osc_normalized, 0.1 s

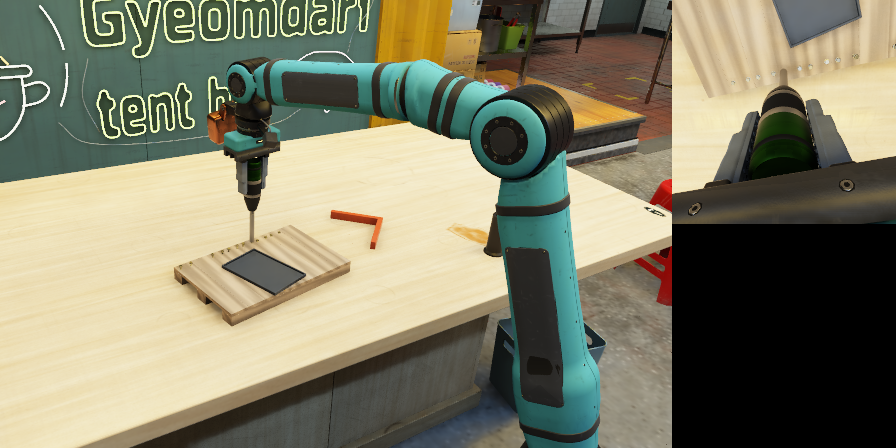R 779 179 169, 1 0 -100, -11 99 0, 38. Base. Camera -257 784 725, 68 -56 -47, -60 -80 7

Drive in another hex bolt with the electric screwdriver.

[0.000, 0.000, -0.002, 0.000, 0.000, 0.000, 0.60, 0.000, 0.000, 0.000]
